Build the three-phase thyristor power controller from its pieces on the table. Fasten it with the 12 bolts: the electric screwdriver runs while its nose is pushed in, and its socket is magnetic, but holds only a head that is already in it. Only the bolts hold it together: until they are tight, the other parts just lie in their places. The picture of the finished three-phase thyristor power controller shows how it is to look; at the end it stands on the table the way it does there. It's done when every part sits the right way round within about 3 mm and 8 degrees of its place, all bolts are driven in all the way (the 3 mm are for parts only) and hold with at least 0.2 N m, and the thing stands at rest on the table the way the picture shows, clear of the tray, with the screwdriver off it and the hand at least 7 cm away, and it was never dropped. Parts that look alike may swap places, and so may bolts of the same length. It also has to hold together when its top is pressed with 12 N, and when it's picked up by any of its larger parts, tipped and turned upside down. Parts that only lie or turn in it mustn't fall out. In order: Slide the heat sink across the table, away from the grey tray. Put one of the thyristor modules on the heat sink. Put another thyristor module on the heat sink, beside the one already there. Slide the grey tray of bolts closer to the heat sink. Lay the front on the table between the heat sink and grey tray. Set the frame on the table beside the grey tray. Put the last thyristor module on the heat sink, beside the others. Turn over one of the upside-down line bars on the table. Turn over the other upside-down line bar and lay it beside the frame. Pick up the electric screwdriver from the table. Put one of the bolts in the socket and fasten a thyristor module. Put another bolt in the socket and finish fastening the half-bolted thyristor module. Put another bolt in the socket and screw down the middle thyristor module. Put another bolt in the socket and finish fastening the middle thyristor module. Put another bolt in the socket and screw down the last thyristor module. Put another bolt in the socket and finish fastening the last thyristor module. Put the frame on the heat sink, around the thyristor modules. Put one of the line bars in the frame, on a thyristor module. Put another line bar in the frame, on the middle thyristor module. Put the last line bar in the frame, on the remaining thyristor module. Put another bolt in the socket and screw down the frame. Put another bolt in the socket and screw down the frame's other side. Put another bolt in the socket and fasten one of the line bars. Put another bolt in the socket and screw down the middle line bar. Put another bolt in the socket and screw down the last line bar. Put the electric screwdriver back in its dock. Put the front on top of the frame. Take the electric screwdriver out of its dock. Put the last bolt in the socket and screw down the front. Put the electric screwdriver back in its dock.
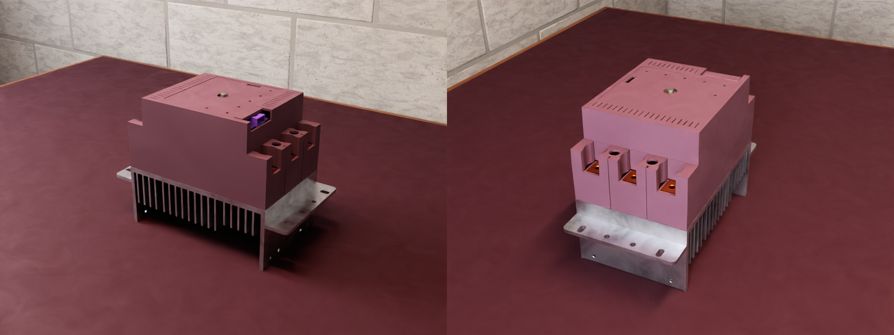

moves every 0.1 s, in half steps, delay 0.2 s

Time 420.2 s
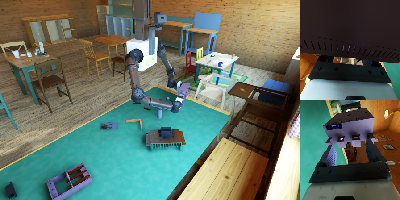C532 R572713594541511591513401506080e474684560 L597717648590509457490599500071e564713750

hold
L500500500497500500500
hold
hold
hold
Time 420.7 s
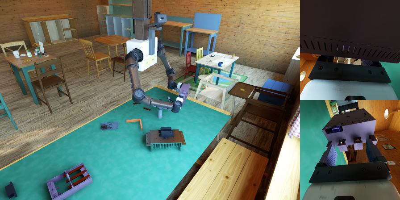C532 R573714596541511591513401506080e476687562 L597719648590509458488599495071e562714750

hold
L500498500496500502500
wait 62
R504500501500498500500
R516500503502494501500
R524500509
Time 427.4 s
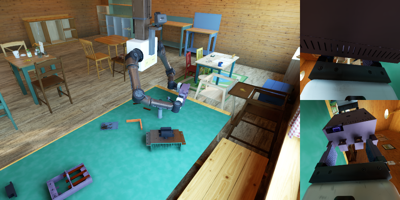C532 R573714596541511591513401506080e476687562 L597719648590509458488599494071e562714750

R524502518500496500500
R518504528
R514506533
R511504530
R509502520
